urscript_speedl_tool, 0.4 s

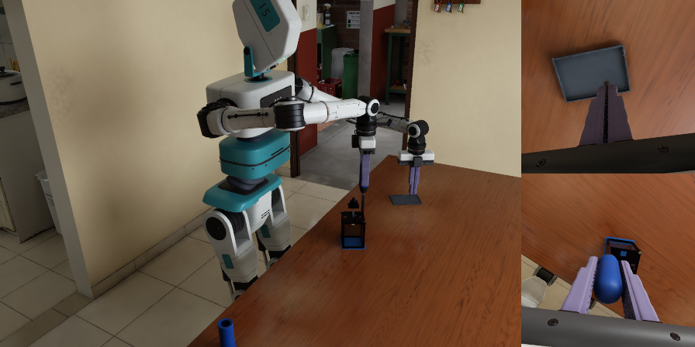R 315 711 1485, 0 100 0, -9 0 -100, 32. L 562 887 1731, -1 100 -2, 100 0 -7, 2. Base. Camera 1700, -2 41 91, 100 5 0

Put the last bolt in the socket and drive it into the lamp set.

speedl(in_tool([0.001, -0.002, 0.009, 0.00, 0.00, 0.00]), a=5) # right
rq_move(212) # right
speedl(in_tool([-0.073, -0.086, -0.029, 0.19, -0.37, -0.94]), a=5) # left
rq_move(252) # left
set_base([0.000, 0.000, 0.000])
